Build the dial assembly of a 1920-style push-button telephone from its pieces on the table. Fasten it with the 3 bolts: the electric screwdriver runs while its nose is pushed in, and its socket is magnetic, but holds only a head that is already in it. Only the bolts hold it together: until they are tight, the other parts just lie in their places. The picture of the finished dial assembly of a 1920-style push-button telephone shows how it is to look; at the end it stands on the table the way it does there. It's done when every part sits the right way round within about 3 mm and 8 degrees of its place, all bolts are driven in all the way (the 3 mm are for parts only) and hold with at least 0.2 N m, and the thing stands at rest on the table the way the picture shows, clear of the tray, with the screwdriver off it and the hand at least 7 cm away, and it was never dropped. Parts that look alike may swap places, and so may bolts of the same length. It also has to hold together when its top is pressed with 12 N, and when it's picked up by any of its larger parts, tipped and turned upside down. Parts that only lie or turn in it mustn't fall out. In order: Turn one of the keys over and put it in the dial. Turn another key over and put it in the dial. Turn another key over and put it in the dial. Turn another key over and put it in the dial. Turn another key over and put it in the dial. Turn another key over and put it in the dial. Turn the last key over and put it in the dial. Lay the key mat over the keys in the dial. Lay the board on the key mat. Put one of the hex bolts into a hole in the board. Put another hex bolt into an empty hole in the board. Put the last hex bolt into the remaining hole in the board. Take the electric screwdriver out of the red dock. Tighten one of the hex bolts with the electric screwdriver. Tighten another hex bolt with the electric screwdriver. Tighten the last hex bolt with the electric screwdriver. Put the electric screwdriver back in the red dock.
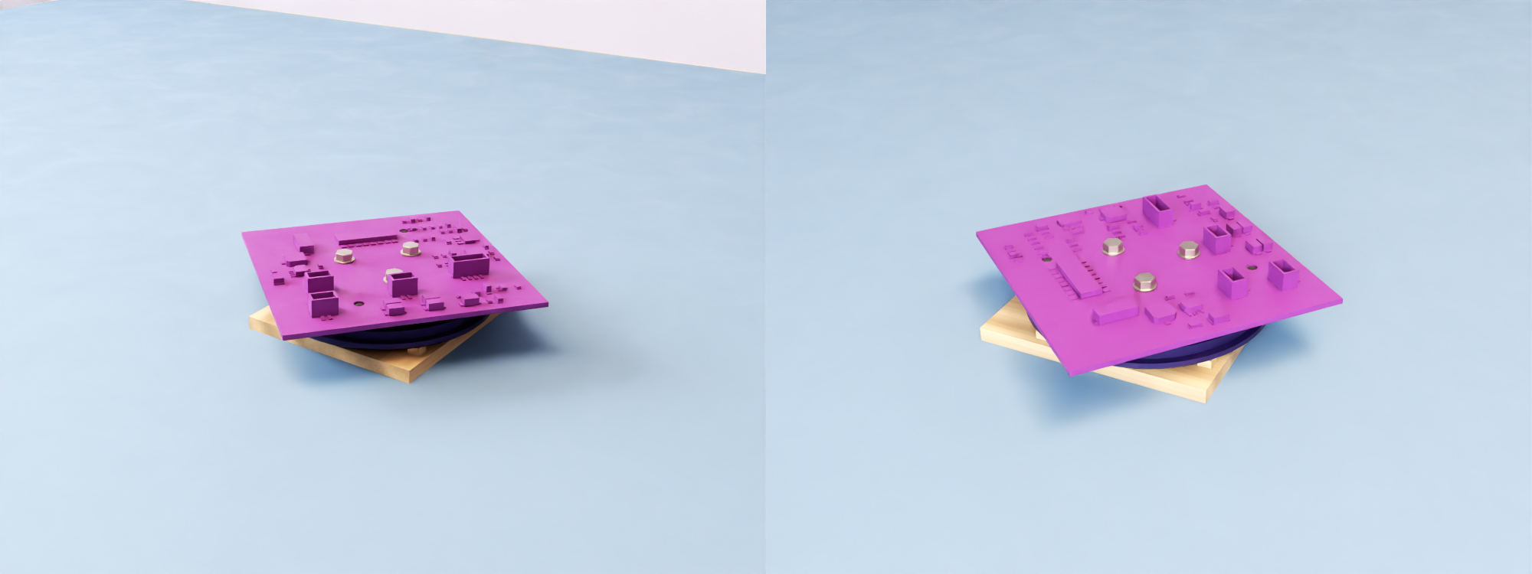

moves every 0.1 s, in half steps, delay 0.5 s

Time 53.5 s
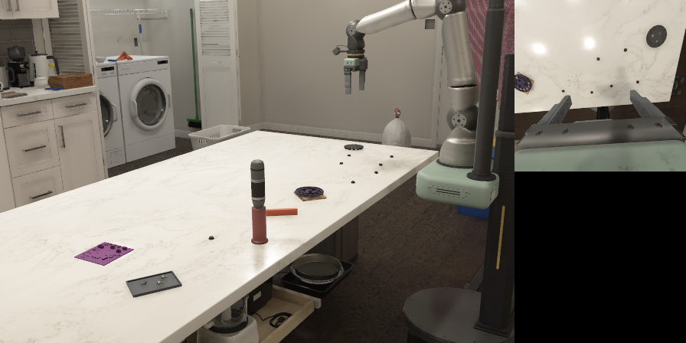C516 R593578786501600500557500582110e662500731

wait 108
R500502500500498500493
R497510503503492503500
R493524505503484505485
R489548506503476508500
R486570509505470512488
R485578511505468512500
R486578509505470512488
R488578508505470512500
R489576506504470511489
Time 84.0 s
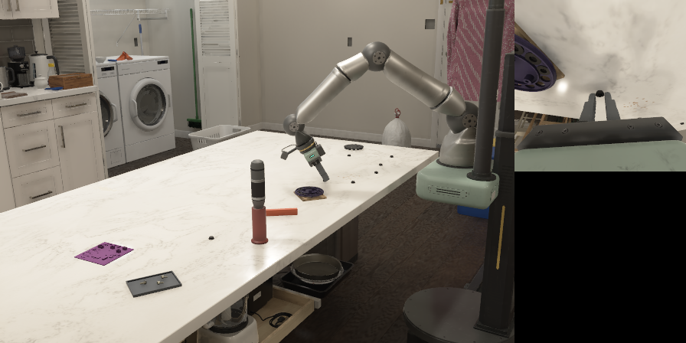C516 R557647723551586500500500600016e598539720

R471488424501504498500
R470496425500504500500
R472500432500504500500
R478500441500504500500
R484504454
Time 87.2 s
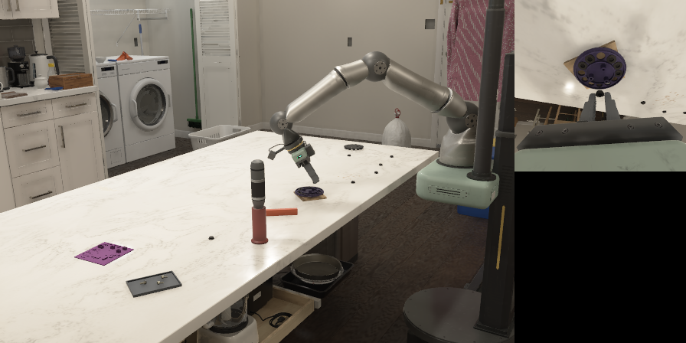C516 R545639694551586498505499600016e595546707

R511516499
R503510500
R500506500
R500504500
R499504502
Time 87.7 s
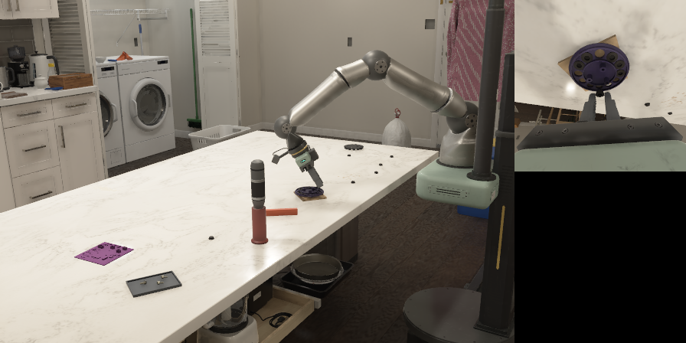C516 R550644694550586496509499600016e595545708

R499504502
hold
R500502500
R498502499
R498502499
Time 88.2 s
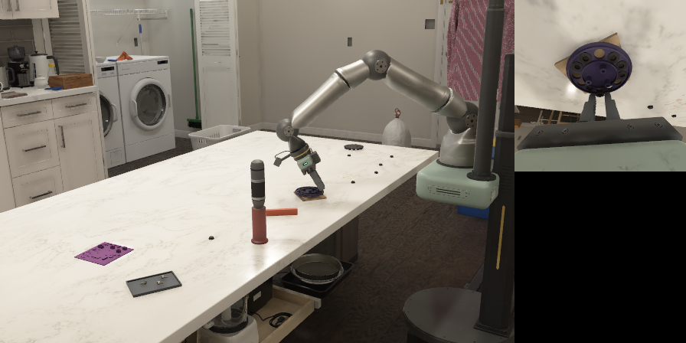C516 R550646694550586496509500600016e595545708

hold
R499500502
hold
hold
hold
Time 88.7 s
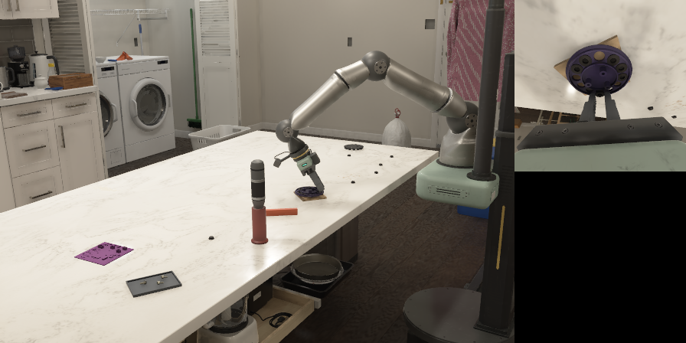C516 R550647694550586496509500600016e595546708

hold
hold
R500500500500500500515
R500500500500500500505
hold
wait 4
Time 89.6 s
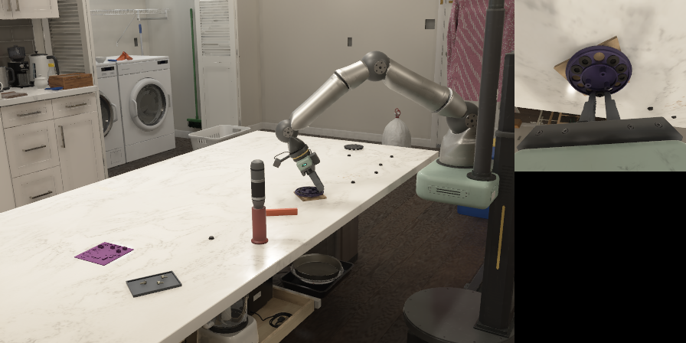C516 R550647694550586496509500600031e595546708

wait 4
R501496498
R504492498500500500487
R504494498
hold
hold
hold
R500502500
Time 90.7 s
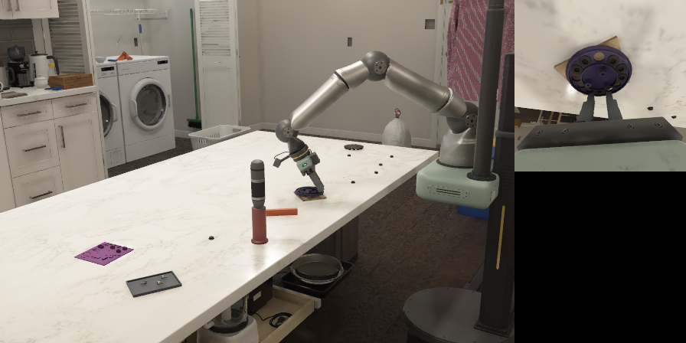C516 R550646694550586496509500600021e595545708

R502506501
R502508501
R500506500
R500504500
R500504500
hold
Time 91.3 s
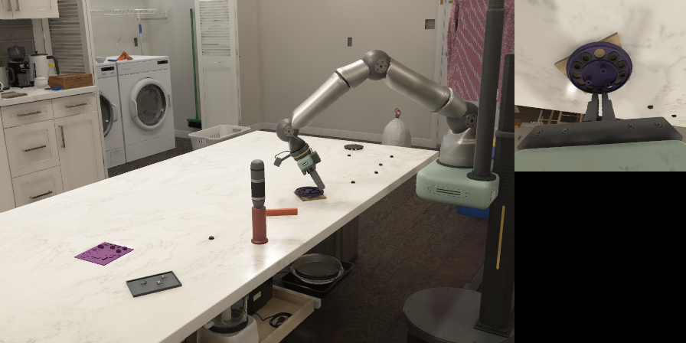C516 R550646694550586496509500600006e595545708

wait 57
R500500500
R500492500
R503478505500504503500
R514462518501518511500
R526456531503530521504
R537468540507540528500
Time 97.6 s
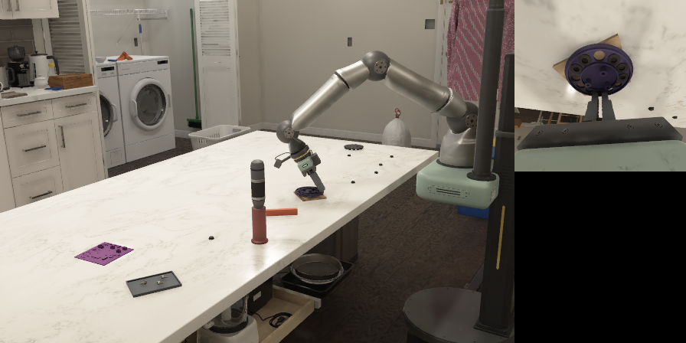C516 R550647694550586496509500600006e595546708

R541484544510546530503
R540492548513546530500
R537494549515546529503
R537496546517546529500
R540498546522546527503
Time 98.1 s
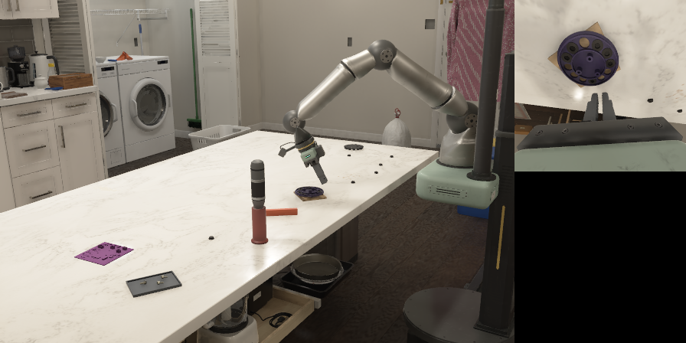C516 R555639699539592490525500597009e607529711

R543500545524546524500
R541502547526546522503
R543504545527546521500
R541508541528546517500
R536512537528542511500
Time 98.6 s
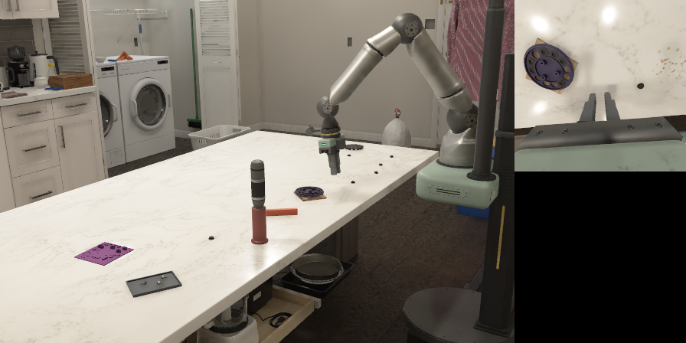C516 R566638711507600495566499576019e626513711

R529516531525534508500e505520422
R518522521517522507500
R509524511510512504506
R503514505
R502504501501500498497
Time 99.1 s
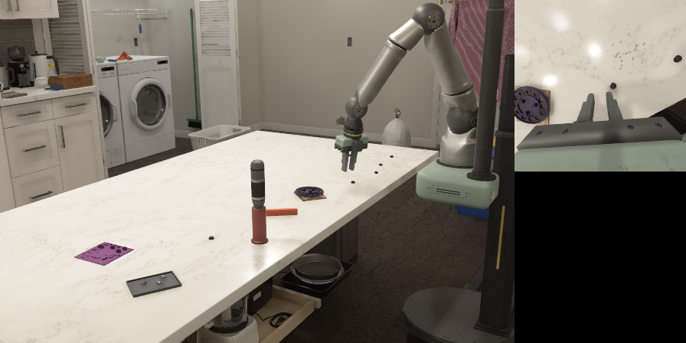C516 R579639723492598520592500540021e637510698

hold
R500500500500500500500
hold
hold
hold
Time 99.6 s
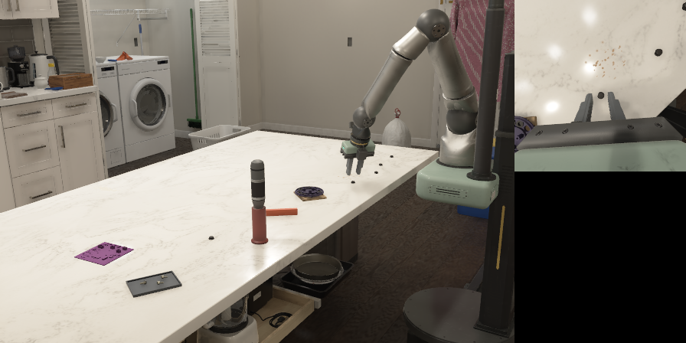C516 R582644727492594532597500525027e635514689

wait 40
R498508499
R500518497
R500524497
R501522498
R501518498
R503516500
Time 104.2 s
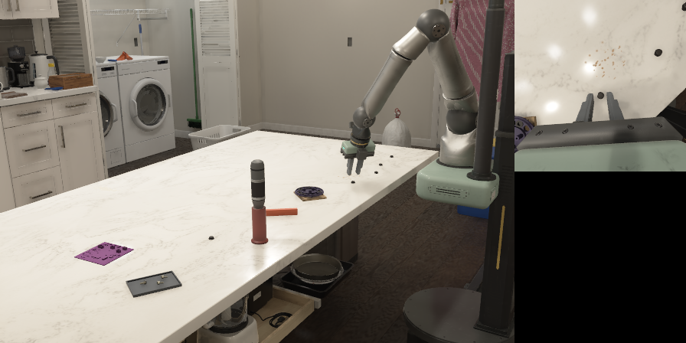C516 R582644727492594532597500525024e634515688

R500514500
R500510500
R500508500
R500506500
hold
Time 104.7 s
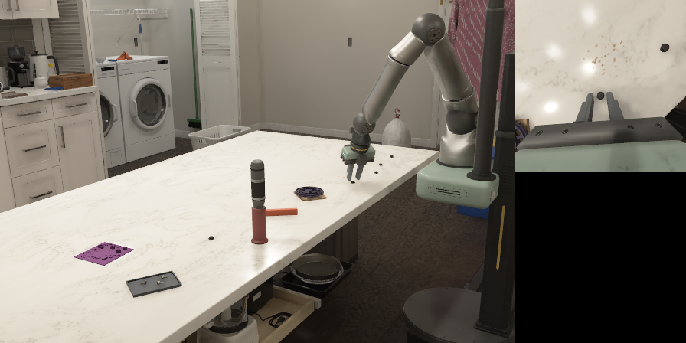C516 R582650726492594532597499526024e630518686

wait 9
R498502499
R498502499500500500497
hold
R500502500500500500497
hold
R500502500500500500497
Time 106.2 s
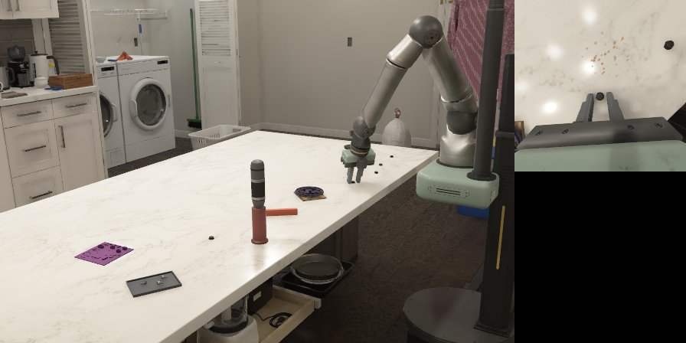C516 R583652726492594532597499525024e628519686

hold
R500502500500500500497
hold
R500502500500500500497
hold
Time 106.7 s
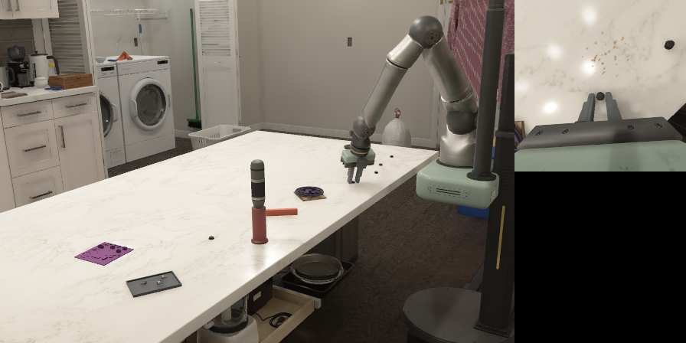C516 R582652726492594532597500525016e628519686

R500502500500500500497
hold
R500500500
R500498500
R500490500
R498482499
R500484500
R499492502
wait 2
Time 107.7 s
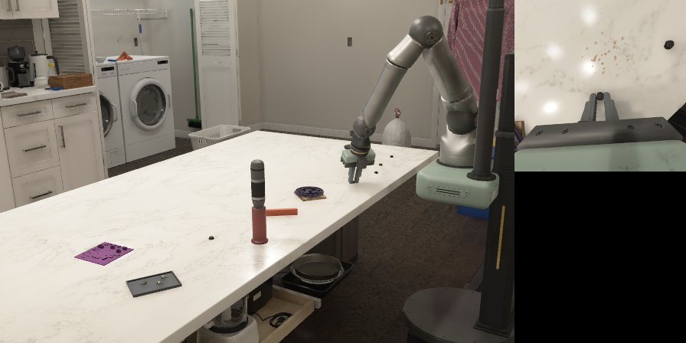C516 R582651726492594533597500525013e629518686

hold
hold
hold
hold
hold
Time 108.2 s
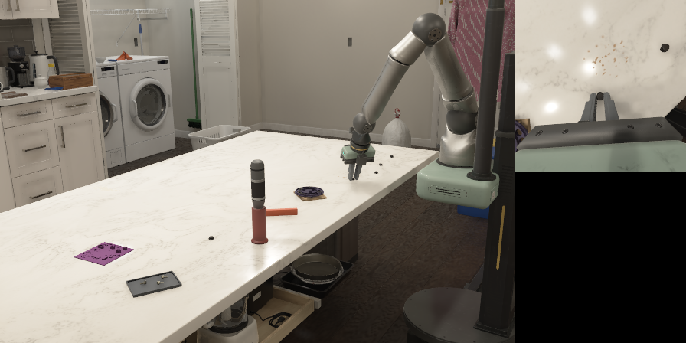C516 R582649726492594533597500525013e631517687

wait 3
R497490497494498498500
R490478496486494495500
R480478493474490490500e496474584
R471486485462488485500e480486592
R465492482454486483500e466500590
R462492483448482481500
R459494483446480477500
R458496481446482474500
R459500480447482472500
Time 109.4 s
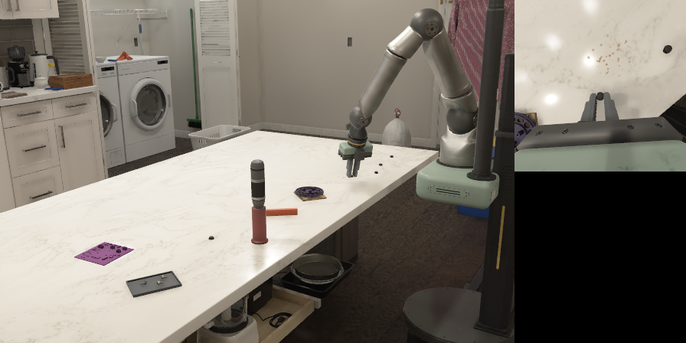C516 R579645725496598518595499531013e630513702

R461504481448482471500
R463506481450482469500
R465506480451482468500
R465512480454482468500
R466526481458484469500
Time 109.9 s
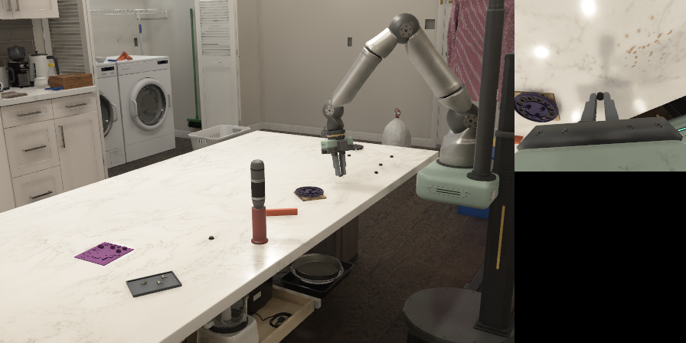C516 R568643720517594471589499546013e614522724

R475530486469488475500
R490522494483494485500
R497514497
R499510502
R499508502
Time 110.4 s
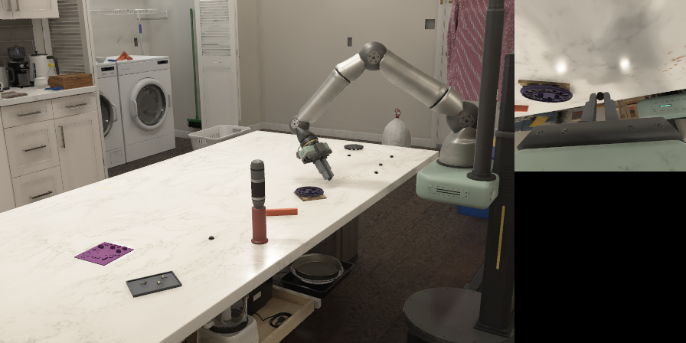C516 R557645716548564439579500562013e593550738

R500506500
R498506499
hold
R500506500502500501515
R501504498502500501513
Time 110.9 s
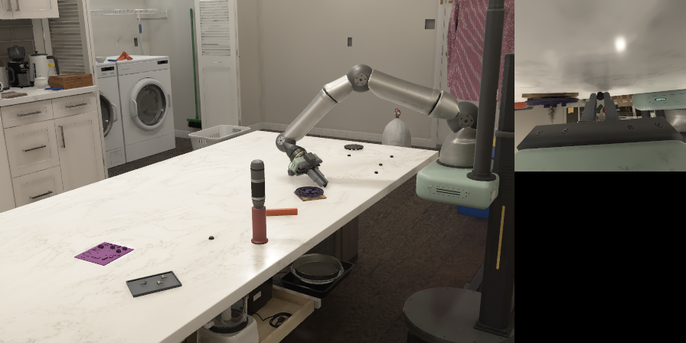C516 R555649715556552435576500565013e589560740

hold
hold
hold
hold
hold
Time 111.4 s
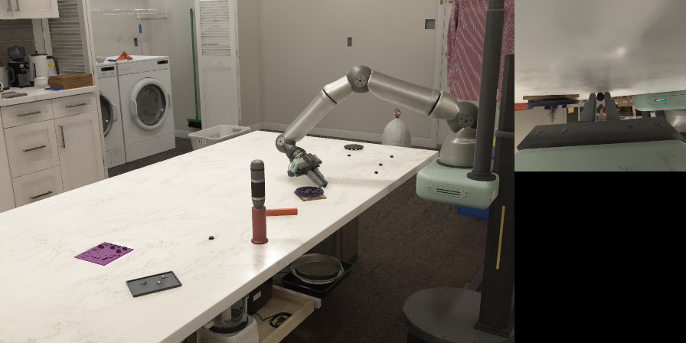C516 R555650715555552435576500565028e589560740

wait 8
R501494498
R500484500500502500500
R497482500507518504500
R497490500515542510503
R497494500521558513500
R495496503523562510497
R493498502525560508500
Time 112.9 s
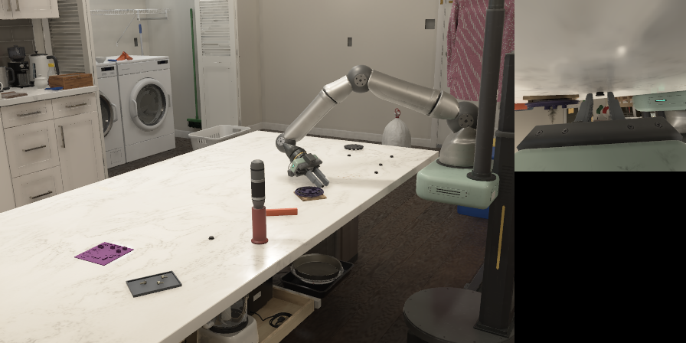C516 R555649715555552435576500565026e590559740

R495500503524560505497
R494500500526560501500
R494502500525560498500
R497502500527560497500
R497504500525558496500
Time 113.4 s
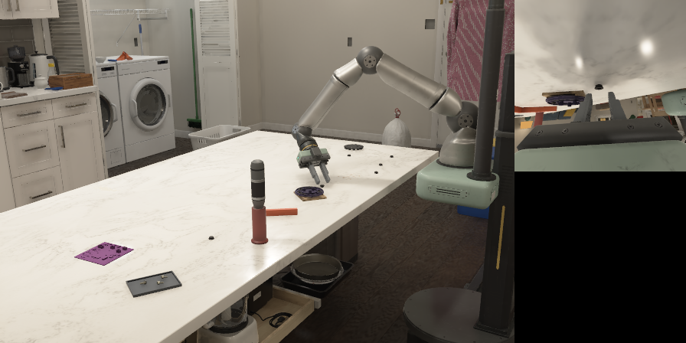C516 R554647715518567428597499524026e601538739

R497506500517540496500
R497508503507516498503
R499506502
R501506498500500500497
R501506498
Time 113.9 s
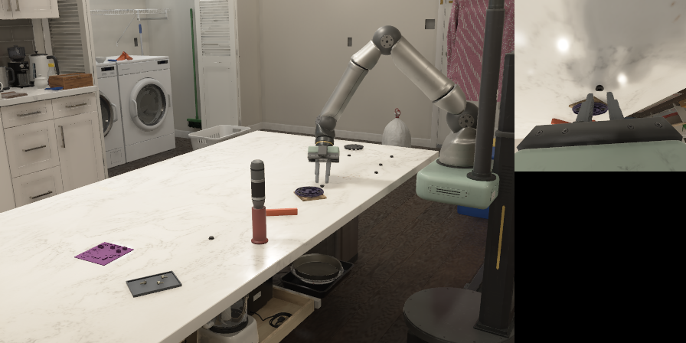C516 R552647714482583448594499467024e613523730

R500506500
R500504500
R500504500
hold
R500502500500500500503
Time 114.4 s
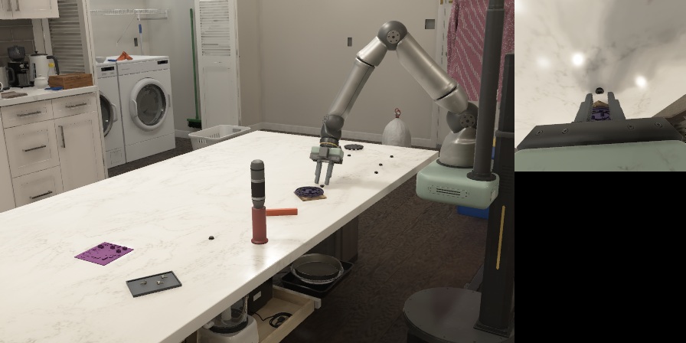C516 R552649714477586455589500455024e613523729

hold
hold
R499500502500500500497
hold
R500500500
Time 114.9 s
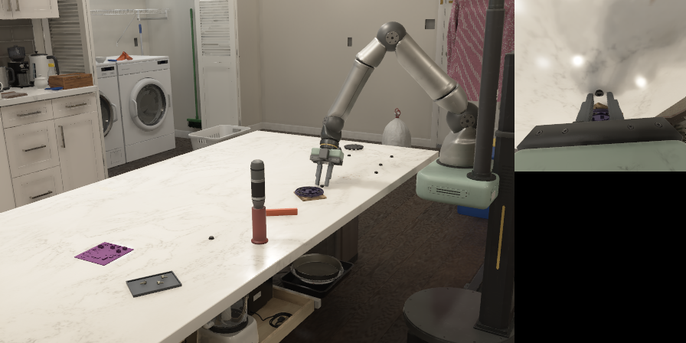C516 R552650714477586455589500455024e612524729

hold
hold
hold
hold
R500500500500500500503
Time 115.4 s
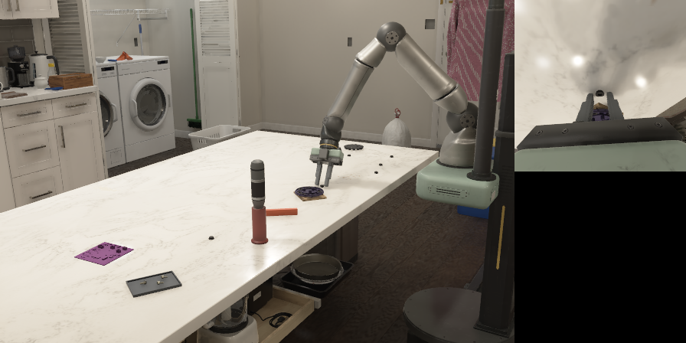C516 R552650714477586455589500455024e612524729

hold
R500500500500500500497
hold
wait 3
R500500500500500500497
hold
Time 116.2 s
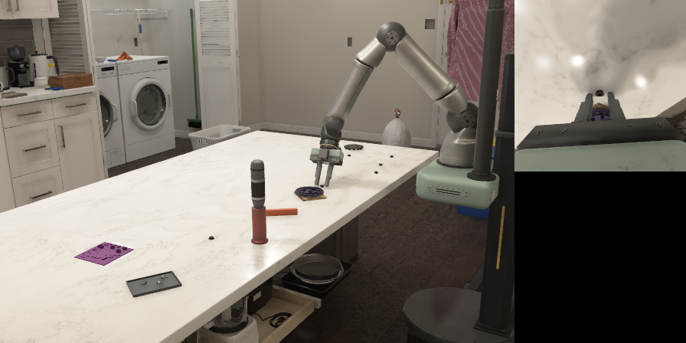C516 R552650714477586455589500455023e612524729

R500500500500500500497
hold
R500500500500500500497
hold
R500500500500500500497
hold
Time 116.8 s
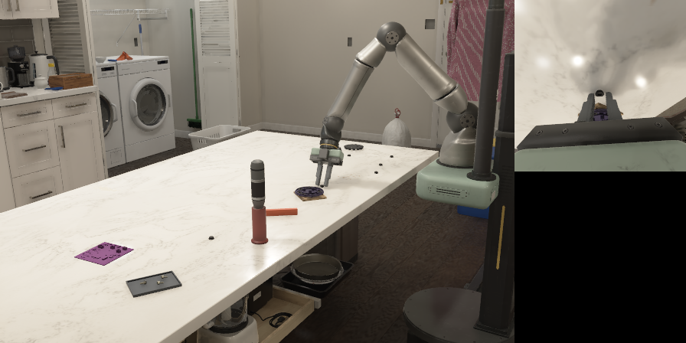C516 R552650714477586455589500455017e612524729

R500498500
R500494500
R502488501
R502482501
R500482500
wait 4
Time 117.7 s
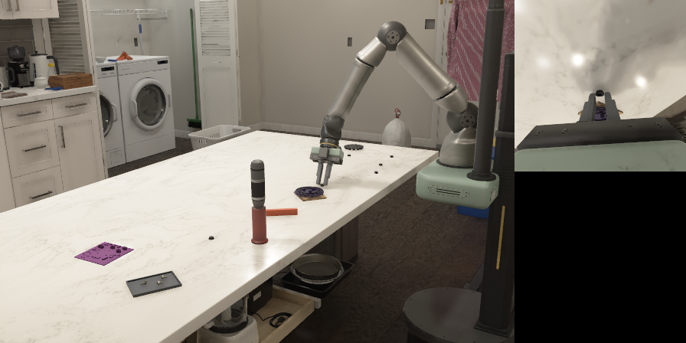C516 R552648715477586455589500455016e614522729

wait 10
R500500500500500500490
R500490497
R500476497
R493468486500508500500
R484468470500518500500
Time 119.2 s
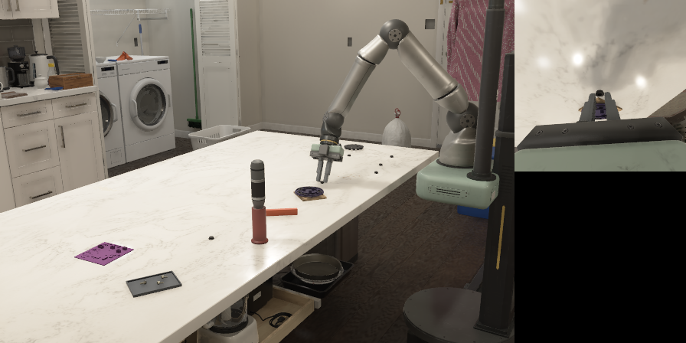C516 R552647714477586455589500455016e615522728

R482474460501520498500
R482484460500520500500
R484494467500518500500
R489502477500514500500
R493504486500508500500
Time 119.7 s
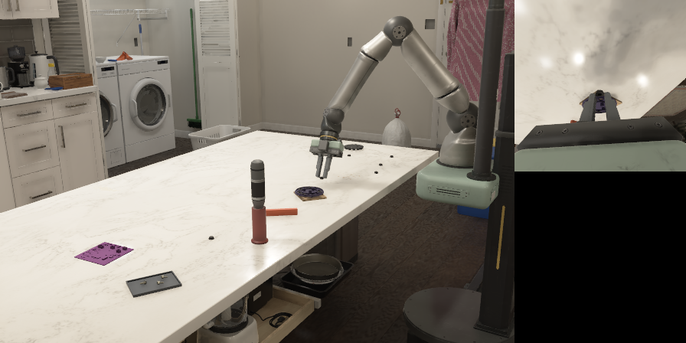C516 R550640711474586456586500449016e619518725

hold
hold
hold
hold
hold
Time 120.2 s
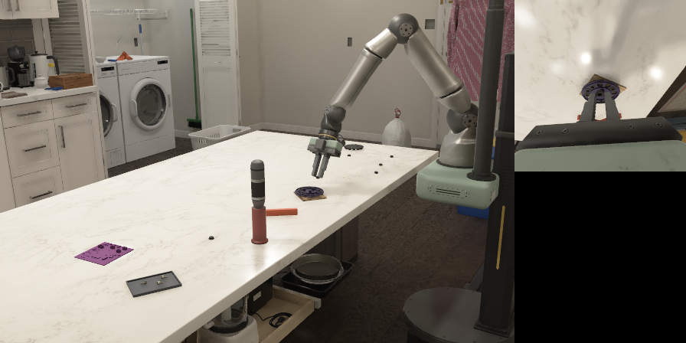C516 R546639703469586461578499437016e620517720

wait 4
R498502499
R495510493
R489522488
R489526488e478516491
R491524489499502502500
R495516493
R497510497
R498504499
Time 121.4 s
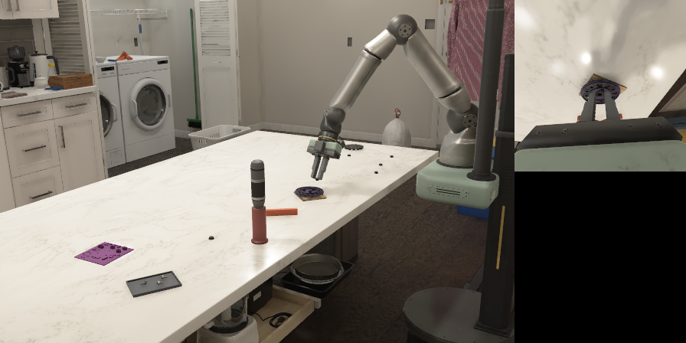C516 R545641701469586460578500437016e618519720

R500504500
R500504500
R501504498
R500504497
R498504499
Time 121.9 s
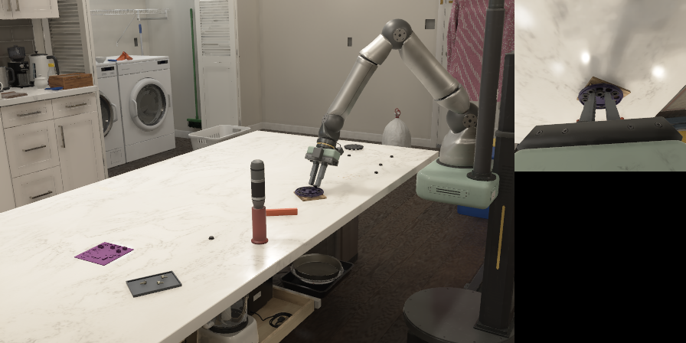C516 R544646700468586460577500437016e614521720

hold
R500502500
R500502500
hold
hold
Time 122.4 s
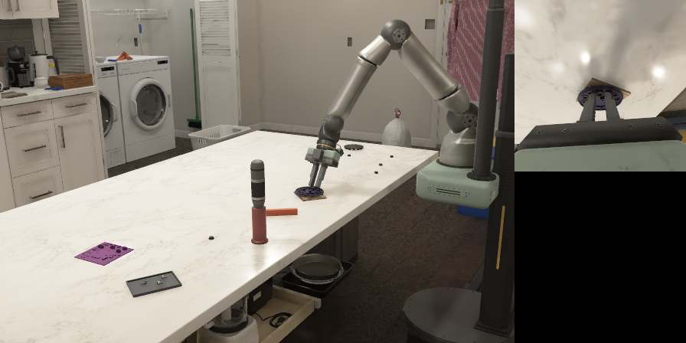C516 R543647700468586460577500437016e614522720

hold
hold
hold
hold
R500500500500500500515
R500500500500500500505
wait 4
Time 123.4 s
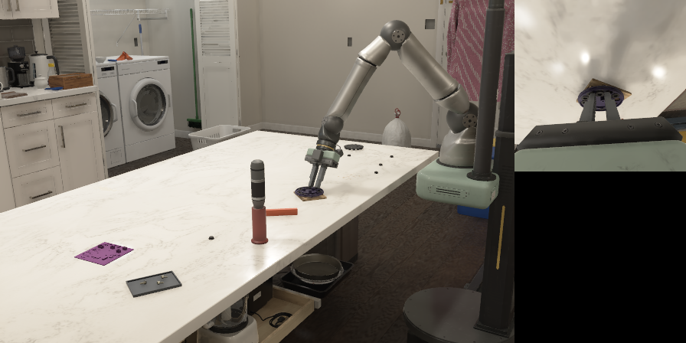C516 R543647700468586460577500437016e613522720

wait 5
R502496501
R503492503501500498487
R502492501
hold
hold
R500502500
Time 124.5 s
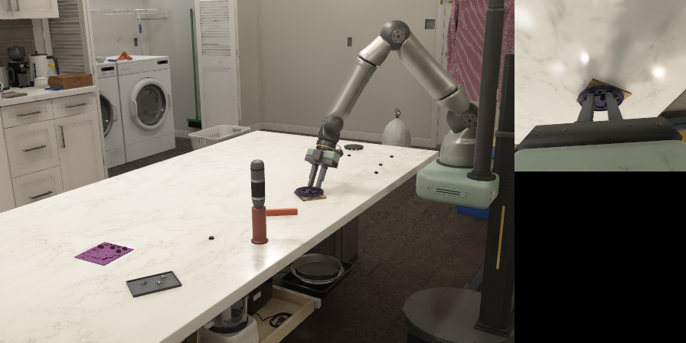C516 R544647700468586460577500437021e614522720

R500506500
R502508501
R500508500
R500506500
R500504500
R498504499
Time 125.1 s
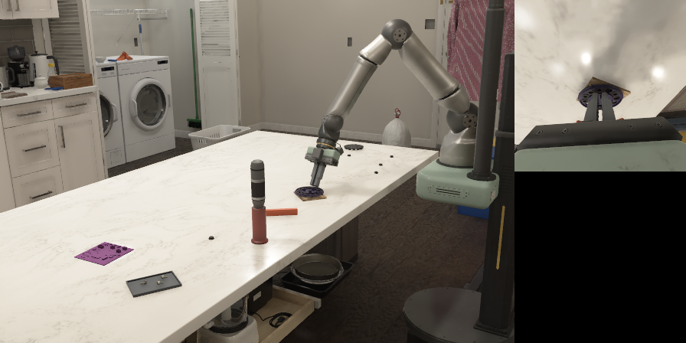C516 R544646700468586461577500437006e614522719

hold
hold
hold
hold
hold
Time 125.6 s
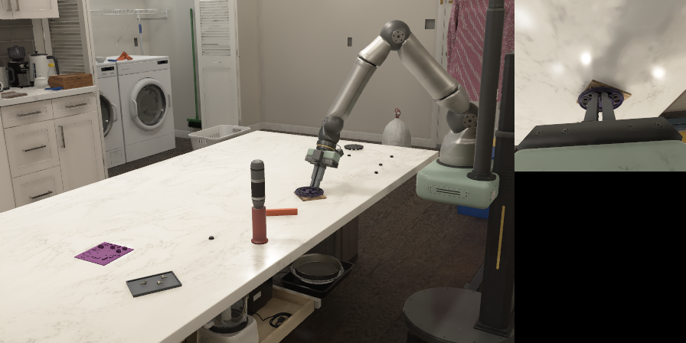C516 R544647700468586461577499437006e613522720

hold
hold
hold
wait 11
R500500500
R500490500
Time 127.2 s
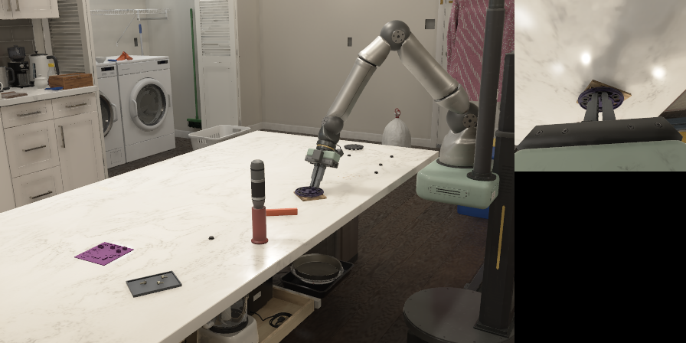C516 R544647700468586461577499437006e613522720

R512472513503502497500
R530452532507504495503
R544454550512506492500
R555472562516506488500
R561486570516508485500
R562490575516510485504
R562492575516508485500
R561494573516508485500
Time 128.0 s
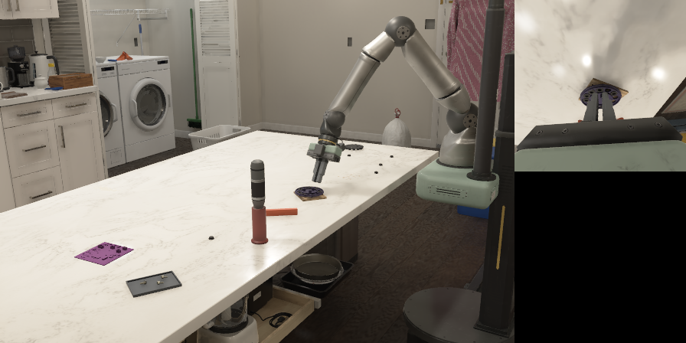C516 R548640705470588464576500435007e622516718

R563496571516508485500
R561498570516508482504
R563500571516510482500
R564502570515508483500
R564504570515508483500
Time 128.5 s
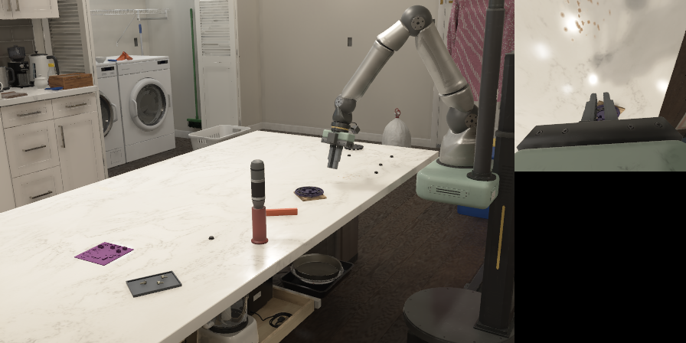C516 R565636724480596480571500429011e632510716

R563502571516508482503
R563502571516508482500
R564502572515510483500e491506492
R564504572513510482500
R564504572514508481504
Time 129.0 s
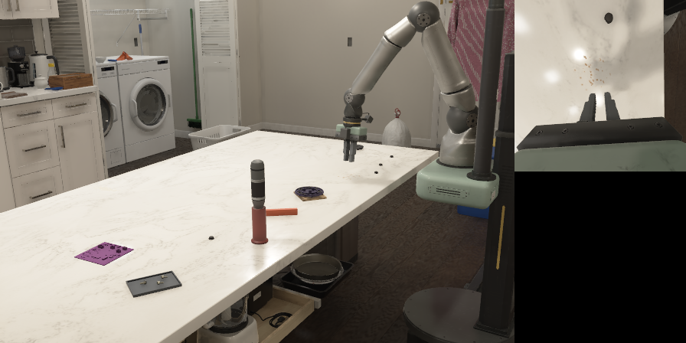C516 R583635743494600494565499424015e636508716

R564506572514508481500
R561508570513508482500
R555514564512508484500
R552518559510506485500
R540524543508504488500
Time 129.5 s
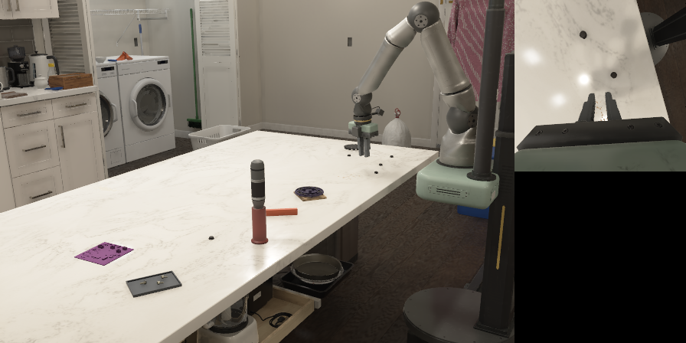C516 R601636762511599506558499418023e633509716

R523530525505502494504
R509524511503502497500
R503510503
R500502500500500500497
hold
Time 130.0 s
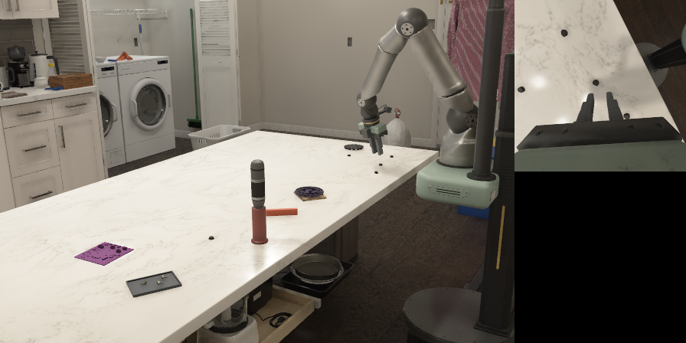C516 R618640779527595515552499414022e623515719

hold
hold
hold
hold
hold
